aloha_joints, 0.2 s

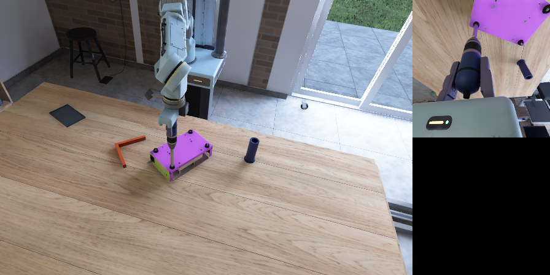R joints -14 58 9 48 -34 88 -95, 717 200 261, 1 -1 -100, -100 1 -1, 34. Torso joints 572. Base. Camera 1325 432 825, -71 -14 -69, -26 96 7
[-0.242, 1.017, 0.154, 0.840, -0.598, 1.538, -1.650, 0.47, 0.572, 0.000, 0.000, 0.000]

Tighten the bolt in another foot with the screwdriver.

[-0.242, 1.022, 0.154, 0.842, -0.596, 1.531, -1.646, 0.00, 0.572, 0.000, 0.000, 0.000]
